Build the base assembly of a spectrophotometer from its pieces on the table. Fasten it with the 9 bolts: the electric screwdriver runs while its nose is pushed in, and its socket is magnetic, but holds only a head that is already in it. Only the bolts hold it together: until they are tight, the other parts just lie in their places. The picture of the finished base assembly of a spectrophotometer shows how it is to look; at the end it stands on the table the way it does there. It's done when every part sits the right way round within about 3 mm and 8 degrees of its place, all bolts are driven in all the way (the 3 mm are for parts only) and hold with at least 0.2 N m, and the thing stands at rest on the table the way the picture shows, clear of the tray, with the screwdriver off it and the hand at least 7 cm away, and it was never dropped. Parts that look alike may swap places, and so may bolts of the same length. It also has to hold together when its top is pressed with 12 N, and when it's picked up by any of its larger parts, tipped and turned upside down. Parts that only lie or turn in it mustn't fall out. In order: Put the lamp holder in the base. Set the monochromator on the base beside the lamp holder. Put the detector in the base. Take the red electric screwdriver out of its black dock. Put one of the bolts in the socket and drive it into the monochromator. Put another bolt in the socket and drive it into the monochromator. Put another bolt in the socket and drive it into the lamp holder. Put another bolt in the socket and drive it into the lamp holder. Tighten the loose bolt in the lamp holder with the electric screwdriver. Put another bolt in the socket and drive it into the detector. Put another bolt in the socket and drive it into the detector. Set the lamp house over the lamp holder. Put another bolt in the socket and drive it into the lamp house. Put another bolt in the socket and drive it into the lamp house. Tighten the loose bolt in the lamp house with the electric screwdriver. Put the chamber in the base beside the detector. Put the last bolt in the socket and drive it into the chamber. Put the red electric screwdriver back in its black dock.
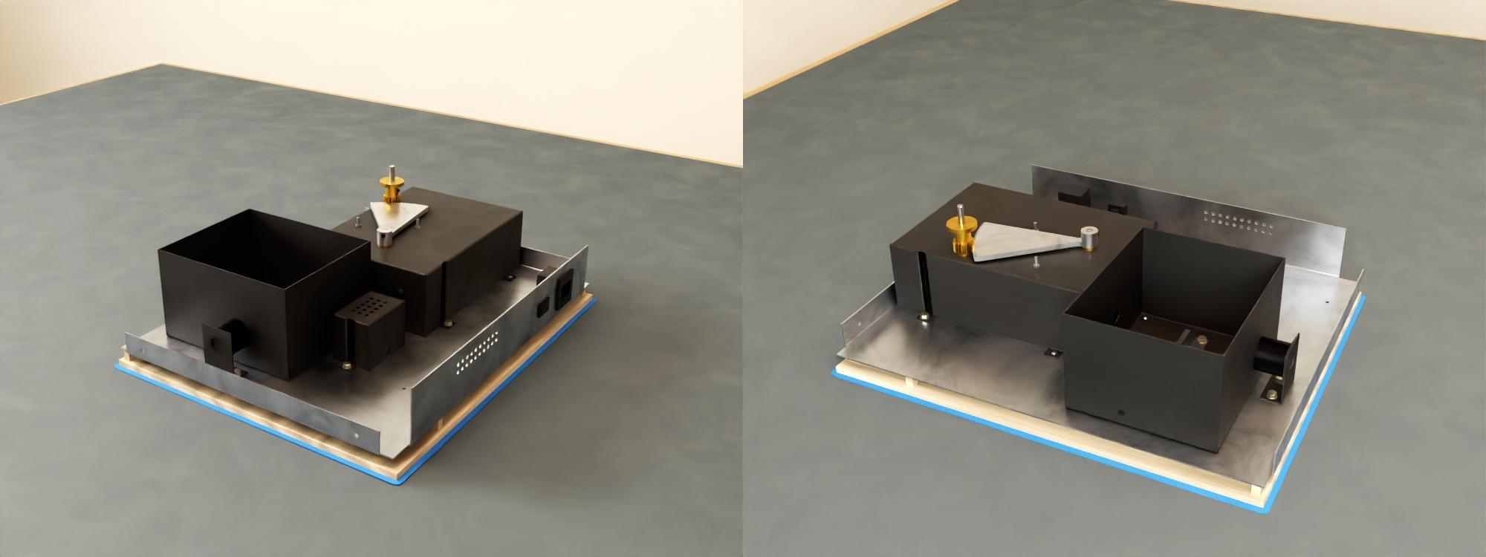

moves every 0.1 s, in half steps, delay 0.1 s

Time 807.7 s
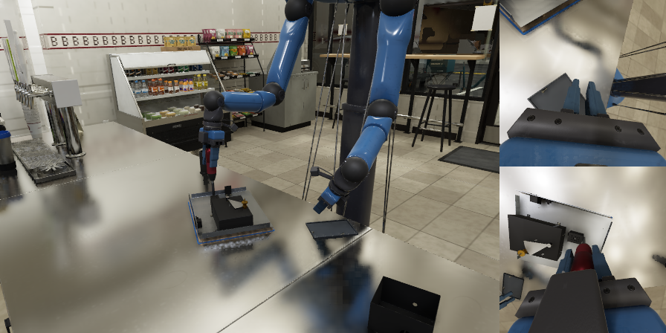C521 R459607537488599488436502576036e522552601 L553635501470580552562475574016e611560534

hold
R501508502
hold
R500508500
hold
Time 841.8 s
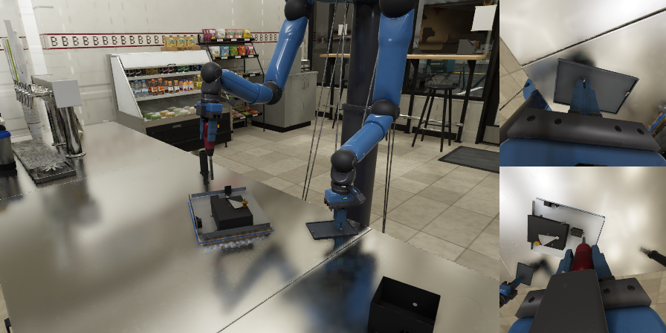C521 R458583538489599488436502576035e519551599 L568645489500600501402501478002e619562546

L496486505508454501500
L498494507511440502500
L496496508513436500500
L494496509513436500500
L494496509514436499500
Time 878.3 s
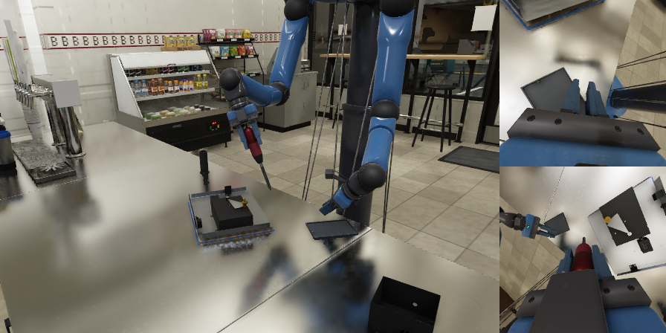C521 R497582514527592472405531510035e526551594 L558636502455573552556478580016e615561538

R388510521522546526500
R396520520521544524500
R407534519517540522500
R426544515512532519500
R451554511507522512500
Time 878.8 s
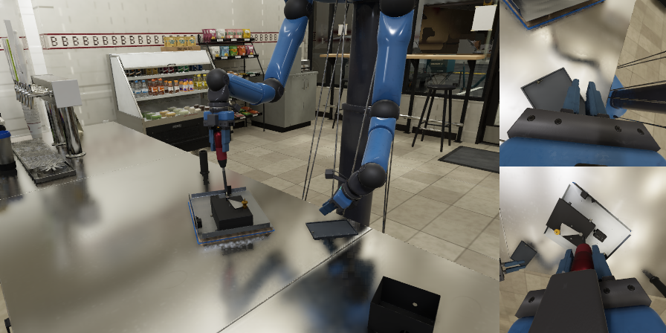C521 R467590520495599486415503553035e519547590 L558636502455573552556478580016e615561538

R473556507503512508500
R491550504
R500538503501502502500
R501524502
R502510499
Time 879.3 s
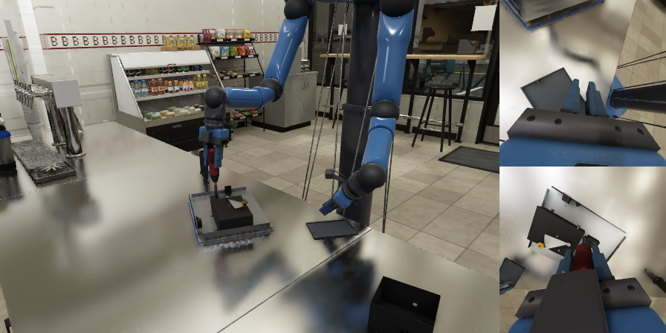C521 R464603521491599488418499558035e519547590 L558636502455573552556478580016e615561538

R502502499
hold
hold
hold
hold
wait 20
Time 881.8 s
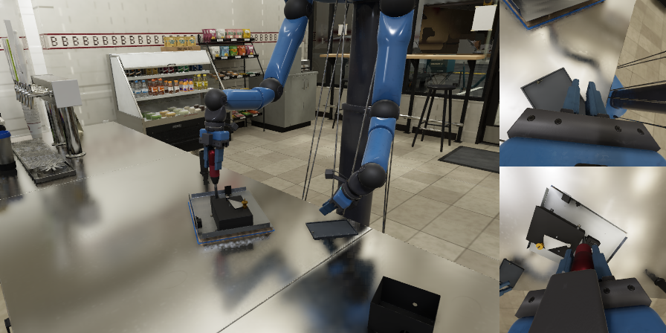C521 R464603521491599488418499558035e519547590 L558636502455573552556478580016e615561538

hold
hold
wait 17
R500498503
hold
R501498504
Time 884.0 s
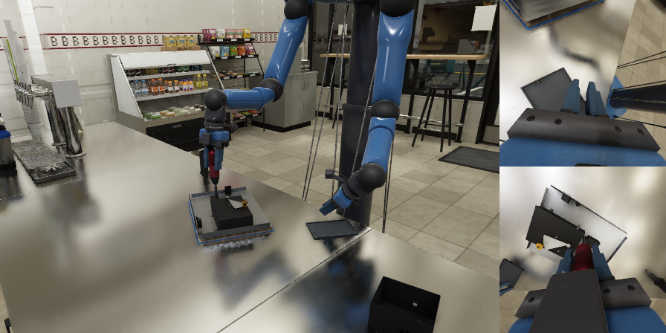C521 R464603521491599488418499558035e519547590 L558636502455573552556478580016e615561538

R501500504
R500500503
R500500503
R500502503
R501504502
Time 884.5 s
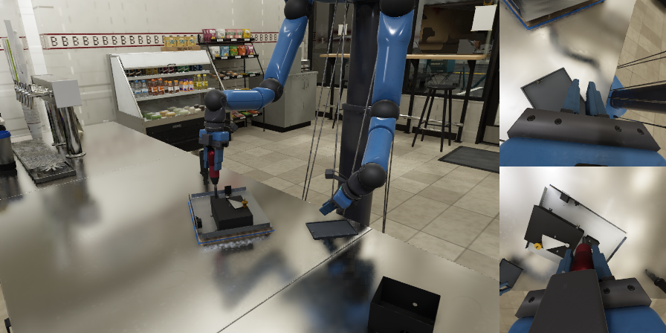C521 R463604522491599488418499558035e519547591 L558636502455573552556478580016e615561538

R503504500
R503502500
hold
R500498500
hold
hold
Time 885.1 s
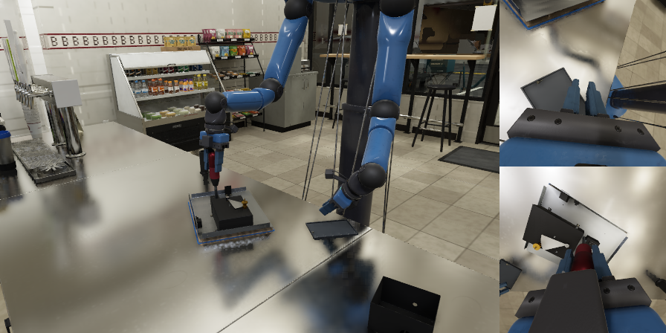C521 R463606522491599488418499558035e519547591 L558636502455573552556478580016e615561538

hold
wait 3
R501496502
R503496500
R503496500
hold
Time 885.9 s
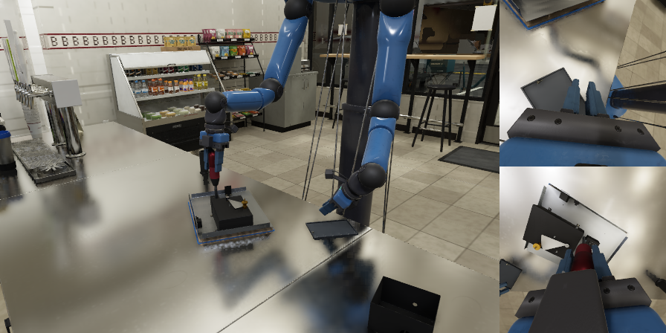C521 R464605522491599488418499558035e519547591 L558636502455573552556478580016e615561538

R501498502
R501500502
R501502502
R500502500
hold
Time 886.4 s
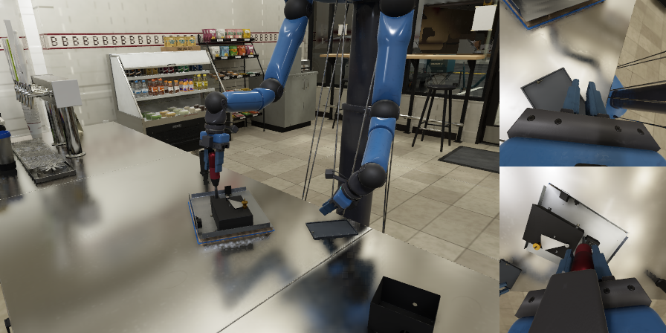C521 R464606522491599488418499558035e519547591 L558636502455573552556478580016e615561538

hold
hold
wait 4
R501498502
R501494502
R499492498
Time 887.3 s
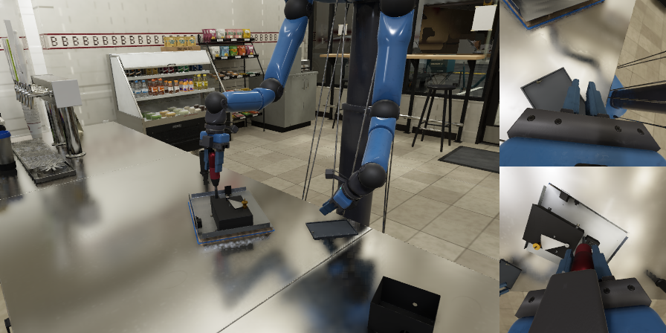C521 R464606522491599488418499558035e519547591 L558636502455573552556478580016e615561538

R498494497
R499498498
hold
R500498500
R500500500
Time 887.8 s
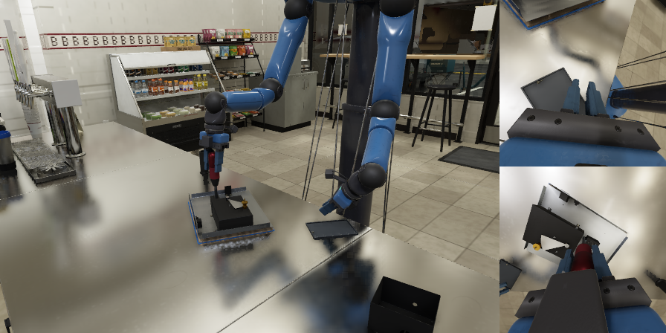C521 R463606521491599488418499558035e519547591 L558636502455573552556478580016e615561538

R500500500
hold
hold
hold
hold
